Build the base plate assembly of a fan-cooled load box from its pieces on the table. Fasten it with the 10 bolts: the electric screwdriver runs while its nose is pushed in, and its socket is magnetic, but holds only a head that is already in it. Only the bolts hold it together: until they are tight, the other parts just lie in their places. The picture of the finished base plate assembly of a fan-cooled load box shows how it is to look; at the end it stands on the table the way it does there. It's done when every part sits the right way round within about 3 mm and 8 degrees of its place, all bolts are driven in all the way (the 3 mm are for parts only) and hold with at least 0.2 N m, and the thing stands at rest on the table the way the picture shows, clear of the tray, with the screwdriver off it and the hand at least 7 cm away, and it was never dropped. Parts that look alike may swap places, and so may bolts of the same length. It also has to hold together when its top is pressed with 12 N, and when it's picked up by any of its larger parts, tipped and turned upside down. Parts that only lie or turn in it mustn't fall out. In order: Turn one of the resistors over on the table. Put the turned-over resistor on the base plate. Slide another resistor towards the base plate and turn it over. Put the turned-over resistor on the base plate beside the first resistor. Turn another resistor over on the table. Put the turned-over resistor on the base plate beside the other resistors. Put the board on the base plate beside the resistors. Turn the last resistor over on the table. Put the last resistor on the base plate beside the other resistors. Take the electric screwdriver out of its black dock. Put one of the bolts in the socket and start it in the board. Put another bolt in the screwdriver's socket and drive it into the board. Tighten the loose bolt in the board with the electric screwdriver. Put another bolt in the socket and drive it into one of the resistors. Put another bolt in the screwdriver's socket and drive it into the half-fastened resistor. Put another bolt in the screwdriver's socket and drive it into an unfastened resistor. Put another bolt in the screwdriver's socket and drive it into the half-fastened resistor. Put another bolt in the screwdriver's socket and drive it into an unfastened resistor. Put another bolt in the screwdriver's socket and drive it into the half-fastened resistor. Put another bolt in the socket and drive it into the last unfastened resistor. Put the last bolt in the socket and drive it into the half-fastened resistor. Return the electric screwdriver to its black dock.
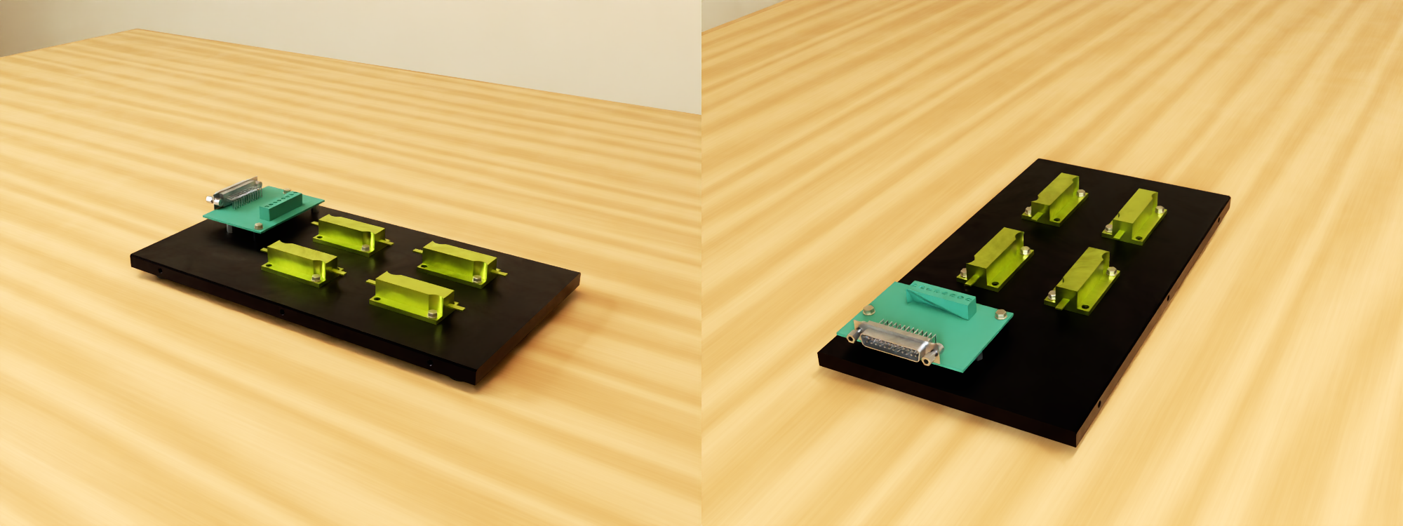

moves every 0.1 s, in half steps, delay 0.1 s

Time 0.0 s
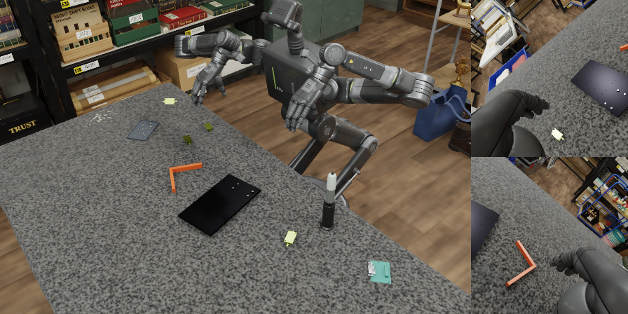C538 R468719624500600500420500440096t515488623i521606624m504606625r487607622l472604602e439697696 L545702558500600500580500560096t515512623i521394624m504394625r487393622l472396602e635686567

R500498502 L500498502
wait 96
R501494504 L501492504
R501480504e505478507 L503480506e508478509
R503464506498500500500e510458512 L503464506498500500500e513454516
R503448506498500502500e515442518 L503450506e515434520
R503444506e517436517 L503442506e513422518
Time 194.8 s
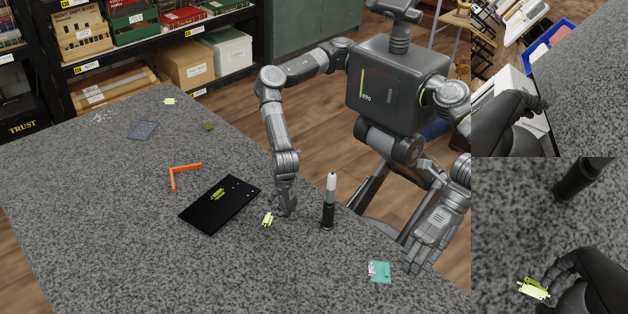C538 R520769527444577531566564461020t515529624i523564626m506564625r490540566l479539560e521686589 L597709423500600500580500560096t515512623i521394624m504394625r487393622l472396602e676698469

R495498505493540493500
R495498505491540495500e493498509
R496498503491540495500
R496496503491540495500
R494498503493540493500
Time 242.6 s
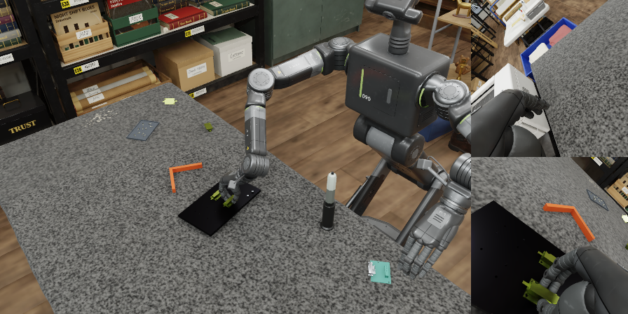C538 R483780550498600499423499564013t515534623i524562625m507562624r490543556l478542551e513696604 L597709423500600500580500560096t515512623i521394624m504394625r487393622l472396602e676698469

Rt500493501i499509501m500507501r500498508l500499505
Ri500501500m500506501l500499505
Ri500498500r500500504l500499504
Rt500498500i500498500m500501500r500500502l501499503
R500494502t500494500i500503500m500504500
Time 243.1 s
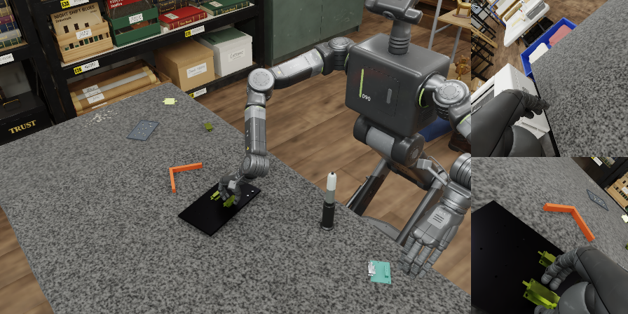C538 R483780550498600500423499564029t515526624i524570626m506570625r490540565l478540558e513696604 L597709423500600500580500560096t515512623i521394624m504394625r487393622l472396602e676698469

R502490502t500498500i500501500m499500500r500500501
R502484502t500493500i500506500m500505500l500500501
R500478502m500504500
R500474502
R500474502
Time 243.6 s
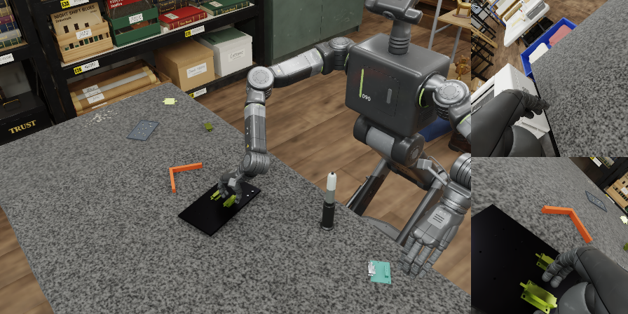C538 R483777550498600499423499564041t515519624i524575626m506575625r490540566l479539560e513694604 L597709423500600500580500560096t515512623i521394624m504394625r487393622l472396602e676698469

R500480502
R500484502
R500490502
hold
hold
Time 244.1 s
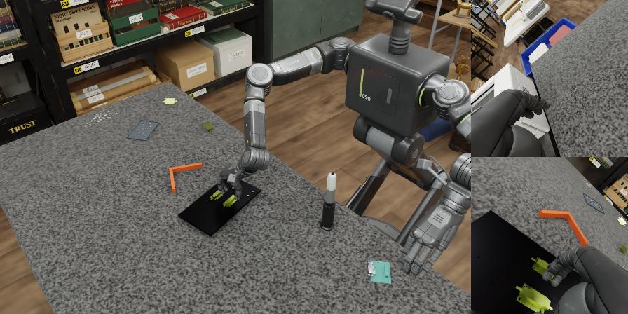C538 R483773549498600499423499564043t515518624i524576626m506576625r490540566l479539560e512692605 L597709423500600500580500560096t515512623i521394624m504394625r487393622l472396602e676698469

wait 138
R500496502
R500484502e498486500
R499470504
R499474504
hold
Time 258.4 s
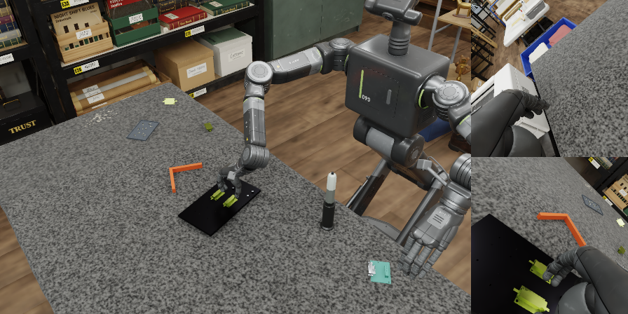C538 R483769550498600499423499564043t515518624i524576626m506576625r490540566l479539560e512690606 L597710422500600500580500560096t515512623i521394624m504394625r487393622l472396602e676699469

hold
R500498502
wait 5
B500499500
B499493500
B497484500
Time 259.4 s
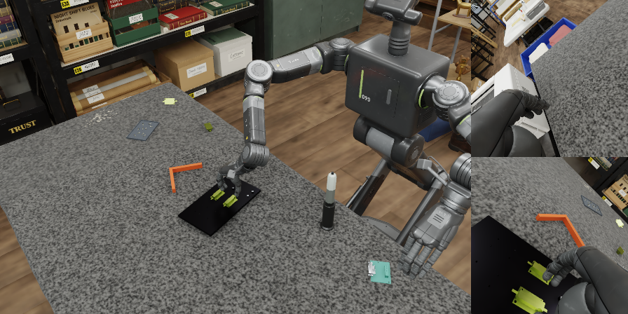C538 R483769550498600500423499564043t515518624i524576626m506576625r490540566l479539560e512689606 L597710423500600501580500560096t515512623i521394624m504394625r487393622l472396602e676699469

B496475500
B494467499
B493458499
B492452499
B491445499
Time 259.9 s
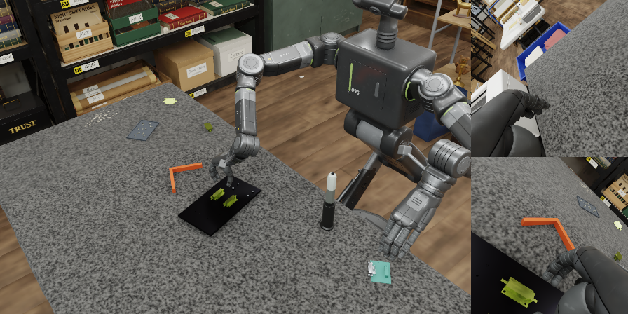C538 R475769566498600499423499564043t515518624i524576626m506576625r490540566l479539560e505689620 L589709438500600500580500560096t515512623i521394624m504394625r487393622l472396602e669699482

B490441499
B489436499
B489433499
B489432499
B489430499
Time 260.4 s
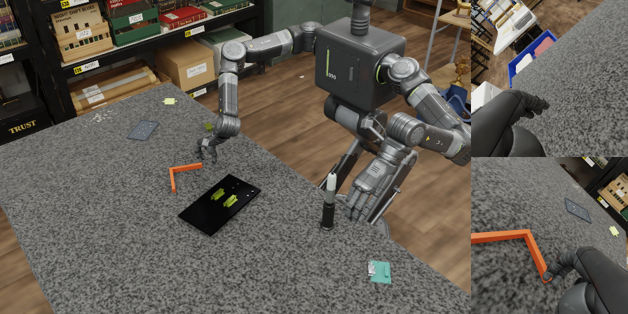C538 R459769596498600499423499564043t515518624i524576626m506576625r490540566l479539560e490689649 L572709469500600500580500560096t515512623i521394624m504394625r487393622l472396602e653699511

B488431499
B488433499
B489436499
B490440499
R500498500 B491444499
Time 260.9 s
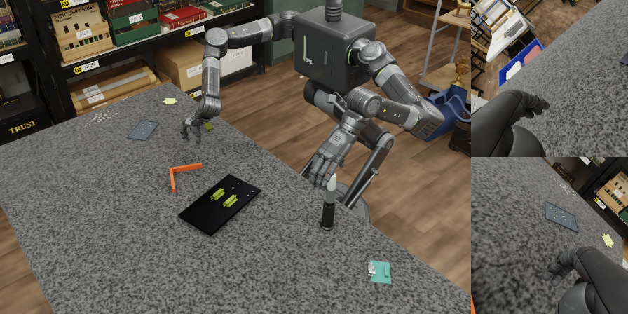C538 R442769629498600499424499565043t515518624i524576626m506576625r490540566l479539560e473689682 L555709501500600500581500559096t515512623i521394624m504394625r487393622l472396602e636699544

B492451499
B493457499
B494465500
B495472500
B497482500
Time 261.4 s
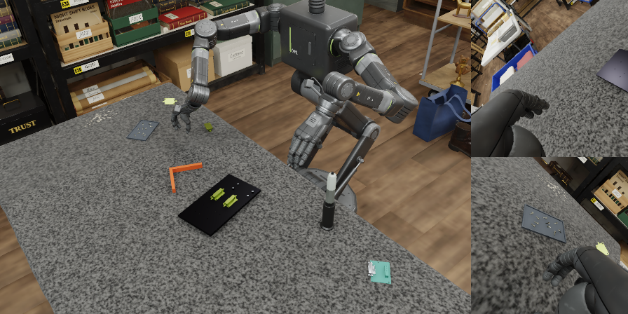C538 R430769651498600499424499565043t515518624i524576626m506576625r490540566l479539560e461689705 L543709523500600500581500559096t515512623i521394624m504394625r487393622l472396602e624699567

B499491500
hold
hold
hold
hold
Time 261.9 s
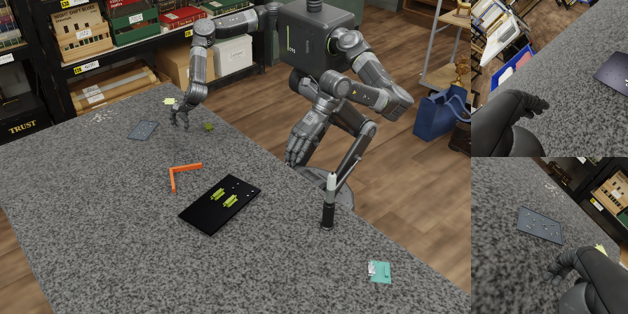C538 R429769653498600500424499565043t515518624i524576626m506576625r490540566l479539560e459689710 L542710525500600501581500559096t515512623i521394624m504394625r487393622l472396602e621699571

hold
hold
hold
hold
hold
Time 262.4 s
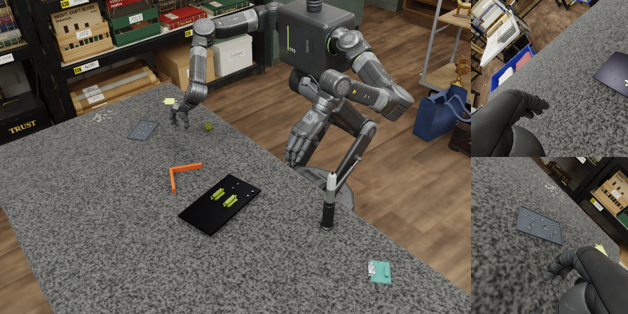C538 R429769654498600499424499565043t515518624i524576626m506576625r490540566l479539560e458689710 L542709525500600500581500559096t515512623i521394624m504394625r487393622l472396602e621699571

hold
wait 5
R503498504500498500500
R507496507500494500500
R512492512500488500500
R520490521500480500500
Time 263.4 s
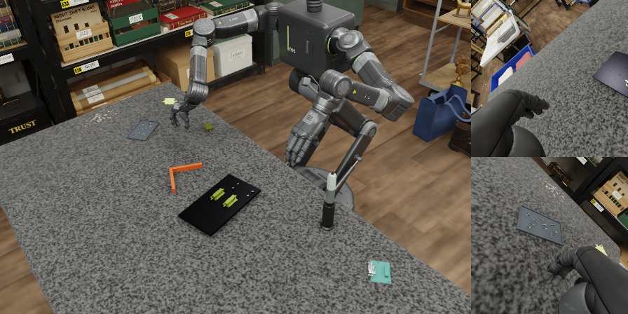C538 R430769654498600500423499563043t515518624i524576626m506576625r490540566l479539560e458689710 L542709525500600500581500559096t515512623i521394624m504394625r487393622l472396602e621699571

R529488530500470500500
R539488536500464498500
R541486540500460498500
R543486541500458498500e489472557
R543482539500458500500t500499500i500501500
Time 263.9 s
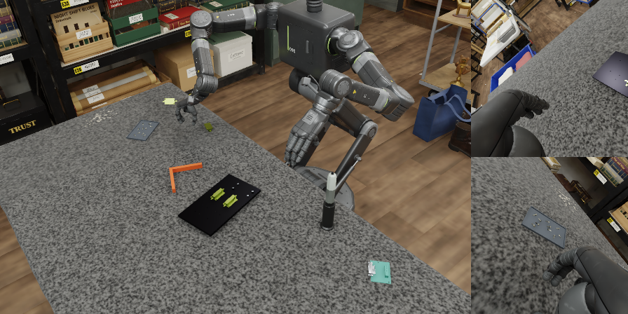C538 R437766661498600499409499541043t515518624i524576626m506576625r490540566l479539560e455684722 L542709525500600500581500559096t515512623i521394624m504394625r487393622l472396602e621699571

R543484539502460500500
R541484540502460500500
R541486542502460498500
R541484540500460498500e502480559
R541486542500460498500e503492564
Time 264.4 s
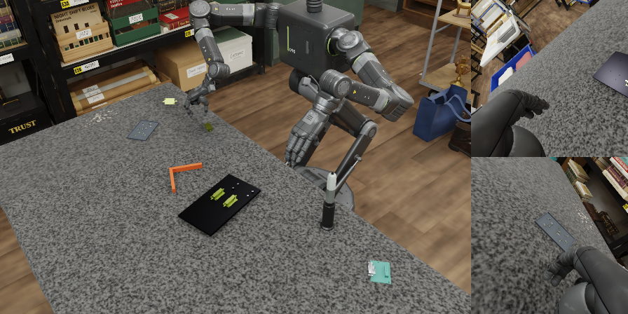C538 R448762671499600500400499506044t515517624i524577626m506576625r490540566l479539560e453678737 L542709525500600500581500559096t515512623i521394624m504394625r487393622l472396602e621699571

R541486540500460500500e506508572 Le502496502
R539488538502462500500
R530484532500468500500m500501500
R525498526500478498500
R514494514500486500500e505510532
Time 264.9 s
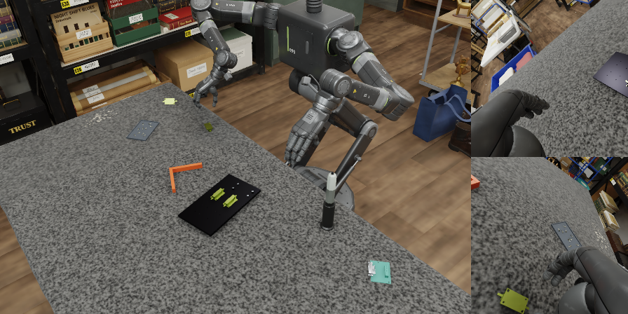C538 R458760680499600500404499473044t515517624i524577626m506576625r490540566l479539560e455678754 L542709526500600500581500559096t515512623i521394624m504394625r487393622l472396602e621699571

R507496507
hold
hold
hold
hold
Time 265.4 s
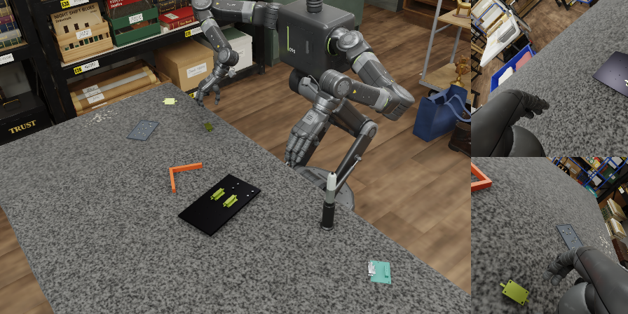C538 R460759682499600500405499467045t515517624i524577626m506577625r490540566l479539560e455679758 L542709525500600500581500559096t515512623i521394624m504394625r487393622l472396602e622699571

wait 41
R500502502
R502510500
R501524494
R502542489
R502554486
R503562483e493534461
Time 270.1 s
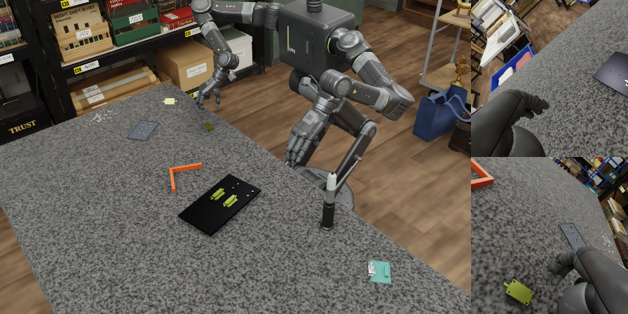C538 R460764680499600500405499467045t515517624i524577626m506577625r490540566l479539560e454682755 L542709526500600500581500559096t515512623i521394624m504394625r487393622l472396602e622699571

R504558485 Le498504500
R502548489
R501538496e501534492
R500526500
R503520504e503526506
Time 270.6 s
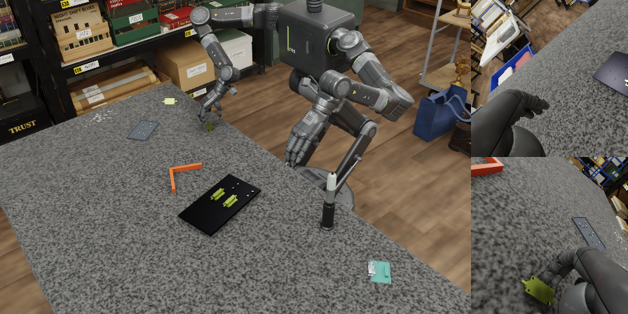C538 R460777677499600500405500467045t515517624i524577626m506577625r490540566l479539560e454690747 L542710525500600501581500559096t515512623i521394624m504394625r487393622l472396602e621699571

R503514504
R501506504
hold
R500502502
R500504502
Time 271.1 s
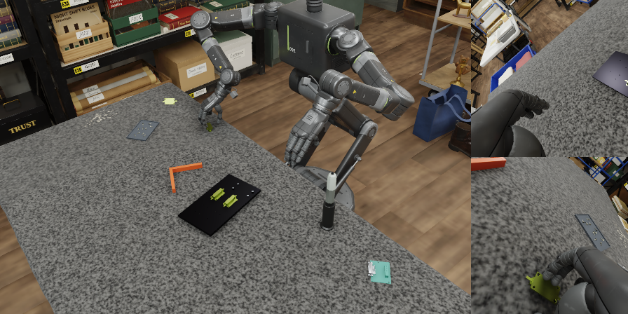C538 R461781677499600500405499467045t515517624i524577626m506577625r490540566l479539560e454694748 L542709525500600500581500559096t515512623i521394624m504394625r487393622l472396602e622699571

R502504502
R503504504
R500504502m500499500
R498504502500500498500
R496504503
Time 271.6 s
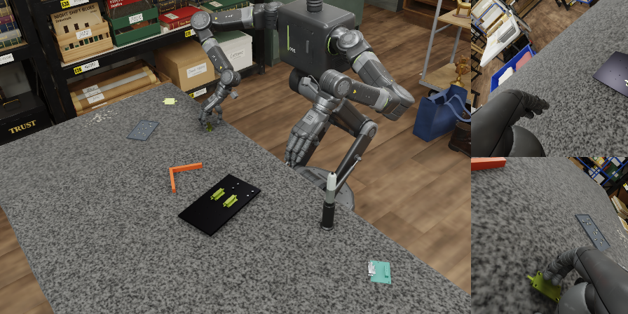C538 R460781677499600500405499467045t515517624i524577626m506578625r490540566l479539560e454695748 L542709525500600500581500559096t515512623i521394624m504394625r487393622l472396602e622699571

R494504503m500498500
R494504503
R492502501
R492502501m500497500
R492502501
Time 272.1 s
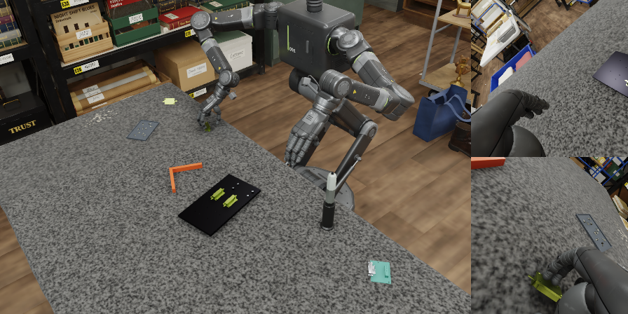C538 R459782677500600500405500467045t515517624i524577626m506577625r490540566l479539560e454695748 L542709525500600500581500559096t515512623i521394624m504394625r487393622l472396602e622699571

R494504501
R494504501
R494504499
R494502499
Rm500501500
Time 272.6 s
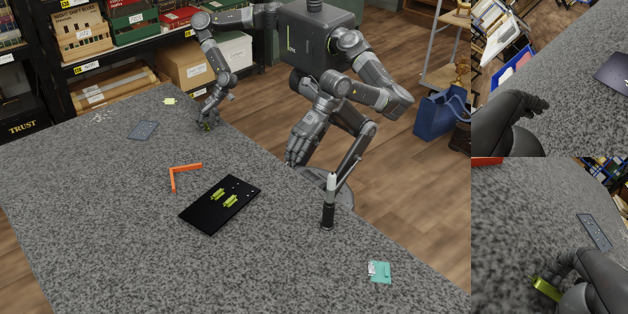C538 R457783676500600500405500467044t515517624i524577626m506575625r490540566l479539560e454695748 L542709525500600500581500559096t515512623i521394624m504394625r487393622l472396602e622699571

R494496499
R494492499
Rm500501500
R498496502
hold
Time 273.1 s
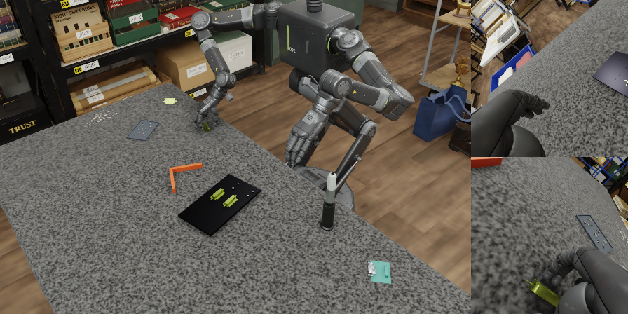C538 R456783676500600500405500467045t515517624i524577626m506576625r490540566l479539560e454695748 L542709525500600500581500559096t515512623i521394624m504394625r487393622l472396602e622699571

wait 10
R500496502t500502500i500497500m500498500
R499486504t500506499i500496499m500497499r500500499l500500499
R495474507t501514498i499493499m500493498r500500497l500500497
R490456514t502525494i499488498m499488497e500470522
R487446518t502526492i499487497m499487496r500500497
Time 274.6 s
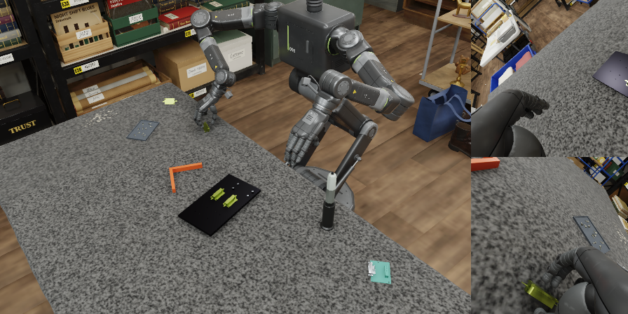C538 R455780676500600500405500468031t516526623i523571625m506572624r490541564l479539558e454694749 L542709525500600500581500559096t515512623i521394624m504394625r487393622l472396602e622699571

R489450518t502525491i499485496m499486496r500500497l501500498
R492462513t502517493i499488497m500488497r500500497l501501498
R495478509t500506499i499493499m500493499r500500497l501501498
Rt498476509i501509503m501510505r500500505l500500504
Rm501512505
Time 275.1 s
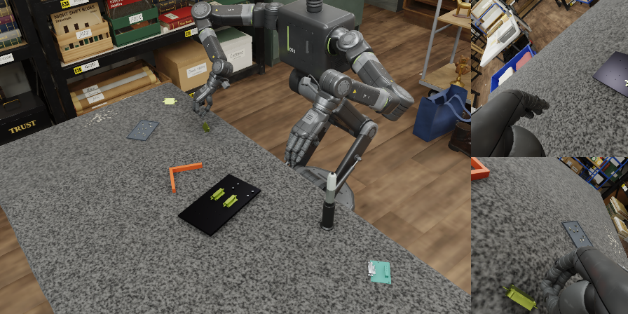C538 R453770679500600500405500467000t517550617i522558623m506555620r490541560l480540555e455687756 L542709526500600500581500559096t515512623i521394624m504394625r487393622l472396602e621699571

hold
hold
hold
hold
hold
hold
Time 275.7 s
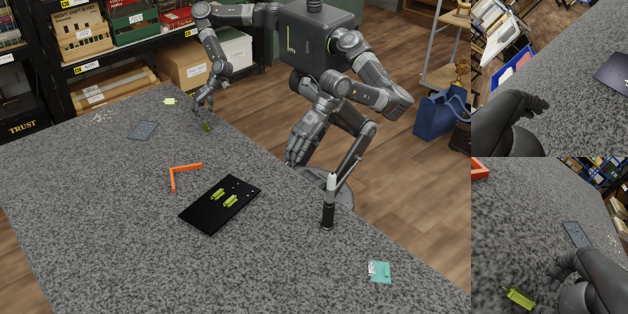C538 R453770679500600500405500468026t515526625i523567625m507567625r490540566l479540559e455687756 L542709525500600500581500559096t515512623i521394624m504394625r487393622l472396602e621699571

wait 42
R502502498498500502500
R503508493497500507500
R508520488496500513500
R511530484495500519500e495528460
R511534484495500517500
R506532489496500511500
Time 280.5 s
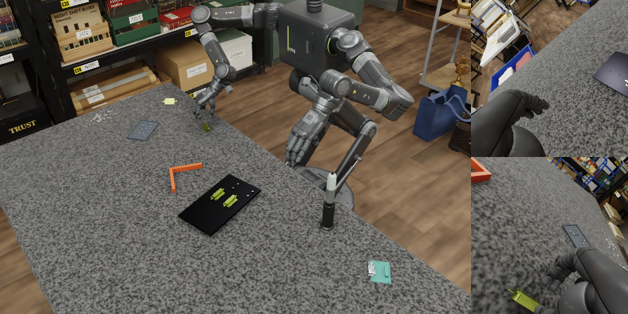C538 R454774677492600498406491468026t515526625i523567625m507567625r490540566l479540559e454691751 L542709526500600500581500559096t515512623i521394624m504394625r487393622l472396602e621699571

R503530495497500505500
R500524500
R500518502
R501512504
R500506502
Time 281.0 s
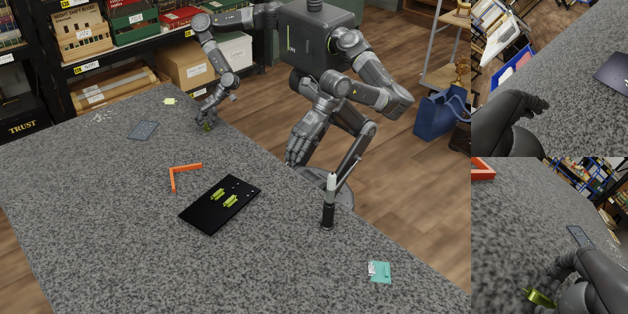C538 R454781675487599495406486468026t515526625i523567625m507567625r490540566l479540559e454697747 L542709525500600500581500559096t515512623i521394624m504394625r487393622l472396602e622698571

hold
hold
Rt500502500i500501500l500499500
Rt500505500i500496500m500495500
hold
Rm500496500
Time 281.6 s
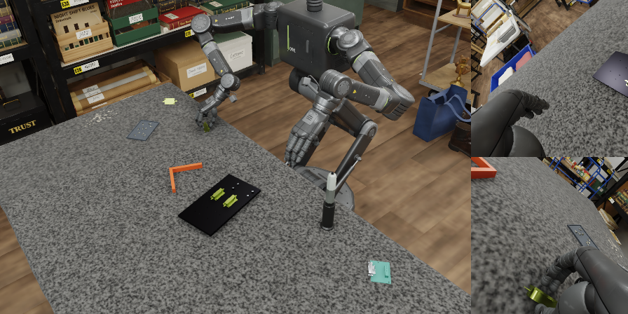C538 R454782675487599495406486468021t515529625i523566625m507565625r490540566l479539559e454698747 L542709525500600500581500559096t515512623i521394624m504394625r487393622l472396602e622698571

Rt500502499i500501500m500499500
Rt500507498i500498500m500498499r500500498l500501499
Rt500511497i500496499m499496498r500500497l500500497
hold
Rm500497499r500500497l501500497
Rt501504499i500498500m500498500r500500497l501501497
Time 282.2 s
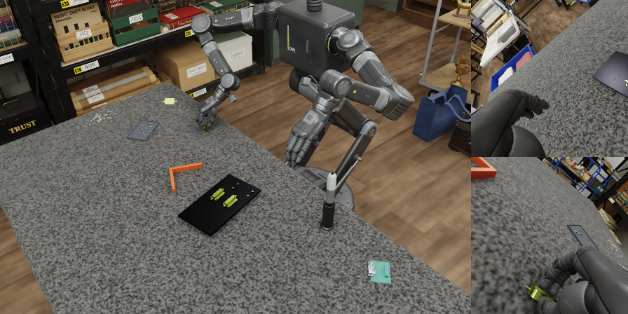C538 R454782675487599495406486468005t515539622i523561624m506559624r490540564l479539557e454697747 L542709525500600500581500559096t515512623i521394624m504394625r487393622l472396602e622698571

hold
Rt501505499m500497500r500500497l500500498
Ri499498499m500496499l500500498
Ri499497499r500500497l500500498
hold
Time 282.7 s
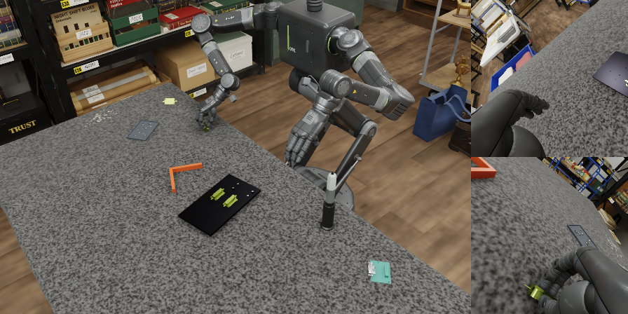C538 R454782675487599495406486468004t516540623i523559624m506558624r490540559l479540553e454697747 L542709525500600500581500559096t515512623i521394624m504394625r487393622l472396602e622698571

Rr499501498l500501499
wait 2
Rr500501499l500501499
hold
Rr500501499
Rr500501499l500501500
hold
R498498502503500493500
R494498503506500485500e496482501
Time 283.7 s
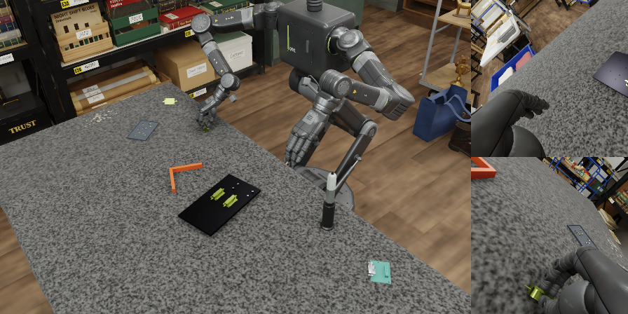C538 R454782675487599495406486468003t516540623i523558624m506558624r490542556l478542551e454697747 L542709525500600500581500559096t515512623i521394624m504394625r487393622l472396602e622698571

R490498502508500476500
R488498498509500472500t500506498i500498500m500496499
R486498498511500468500
R484498499512500463500
R484500499514500461500t500507498e498472490
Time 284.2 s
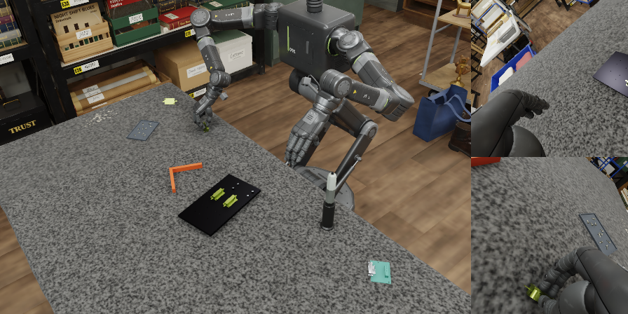C538 R453782674510599504406510468002t516540623i523557624m506557624r490543556l478542551e454692748 L542709525500600500581500559096t515512623i521394624m504394625r487393622l472396602e621699571

R484502499514500461500
R484504499512500463500t500508498
R484504499512500463500i500498500
R484504499512500463500
R486506498514500461500m500496499
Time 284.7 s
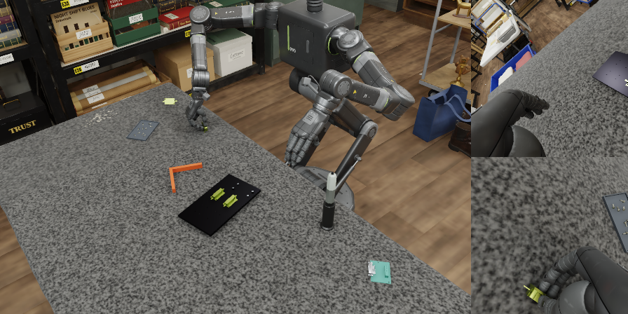C538 R450781673541590515415544471002t516540623i523557625m506557624r490543556l478542551e453688744 L542709525500600500581500559096t515512623i521394624m504394625r487393622l472396602e622699571

R488506498512500463500t500509497i500498499
R489506498511500468500i500498499
R494506499507500479500t501510497
R494506499
R494504501
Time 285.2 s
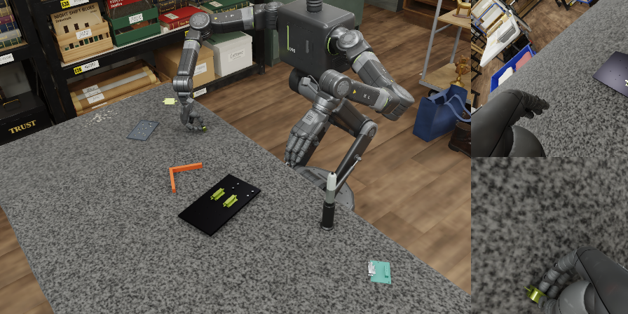C538 R448781672563574521430567476001t515539624i523556624m507555624r490543556l478542551e453692737 L542709525500600500581500559096t515512623i521394624m504394625r487393622l472396602e621699571

R494504501e500498490
R494506501t502511496
R492508501t502509497i500498500
R492508501t501504499i500499500m500499500
R492508503t501500500i500501500m500501500
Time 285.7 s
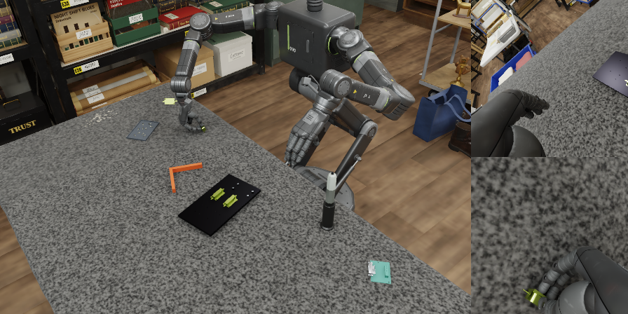C538 R446781672564574521430567476001t514537624i523554624m506553624r490543556l478542551e454692735 L542709525500600500581500559096t515512623i521394624m504394625r487393622l472396602e622698571

R492506503t501500500i500503500m500503501
R492504501t500503499i500501500m500501500
R490502502t500503499i500501500m500501500
R488500500t500500499i500503500m500503500
R488496500t500494499i500508501m500508501r500498502l500499501
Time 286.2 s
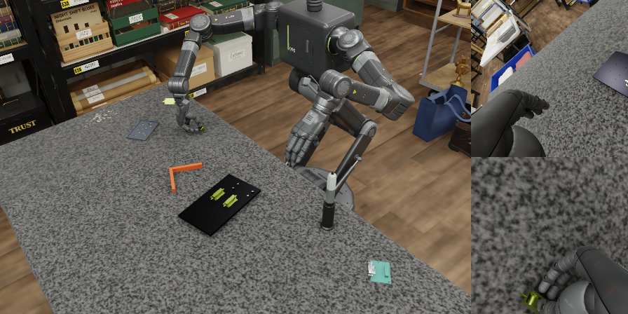C538 R444782671563574521430567476004t515536624i523556624m506555624r490543556l478542551e454693734 L542709525500600500581500559096t515512623i521394624m504394625r487393622l472396602e622698571

R489490498t500492500m500508501r500498506l501498505
Rt500494500m500506501r500500505l500499503
Rr500499503l501498505
Rr500500502l500499504
Rr500500502
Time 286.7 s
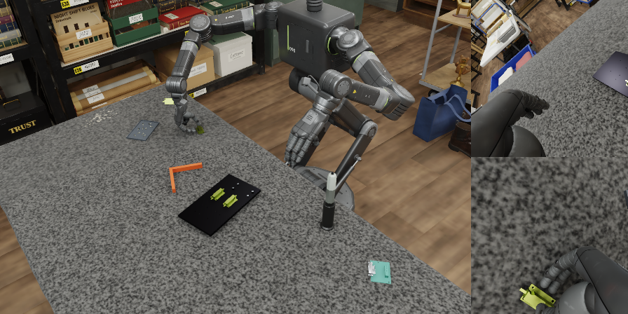C538 R442781670563574522430567476019t515529624i523563625m506564625r490541561l479540556e454693733 L542709525500600500581500559096t515512623i521394624m504394625r487393622l472396602e622698571

R498498502r500500502
Rr500500502l500500502
Rr500500502
Rr500500502
hold
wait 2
